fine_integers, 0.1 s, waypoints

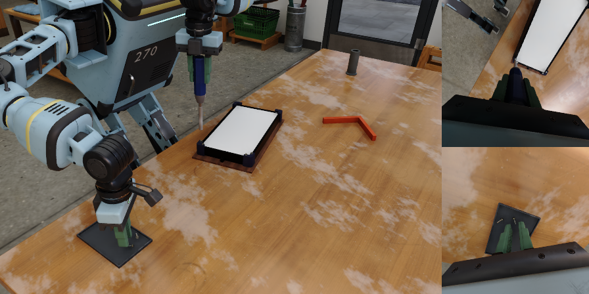R 493 -512 34, 0 0 -100, 54 -84 0, 15. L 394 -125 246, -1 -1 -100, 92 38 -2, 30. Base. Camera 1008 -854 645, -50 67 -55, 80 60 0
49326,-51232,3370,-30130,-8814,19,1524,39413,-12452,24553,-17443,-26035,224,2973,0,0,0

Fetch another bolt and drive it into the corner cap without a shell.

49340,-51186,2675,-30150,-8787,16,1524,39455,-12425,24610,-17464,-26066,250,0,0,-30,0
